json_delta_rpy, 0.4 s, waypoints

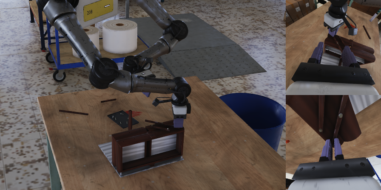R 552 -50 182, 1 0 -100, -58 81 0, 10. L 392 -4 274, 90 -25 -36, -27 -96 0, 54. Base. Camera 1321 -1507 1174, -49 74 -46, 83 56 2

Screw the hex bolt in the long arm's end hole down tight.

{"right": {"position": {"x": 0.3, "y": -0.4, "z": 0.2}, "rotation": {"roll": -0.1, "pitch": -0.1, "yaw": 54.7}}, "left": {"position": {"x": 0.0, "y": -0.1, "z": 0.0}}}
